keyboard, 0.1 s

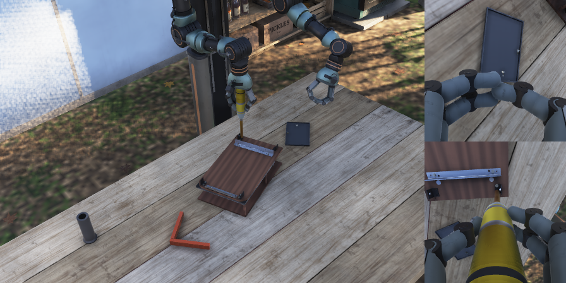R 25 1029 1465, 0 100 1, -86 0 51, 24, tips 0 -20 145, 12 21 146, -12 20 146. L 325 1143 1615, -44 83 -34, -90 -44 9, 0, tips 0 5 129, 12 -3 129, -12 -4 130. Base. Camera 2012, -5 63 78, 100 8 0

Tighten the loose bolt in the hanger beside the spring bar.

R> x15
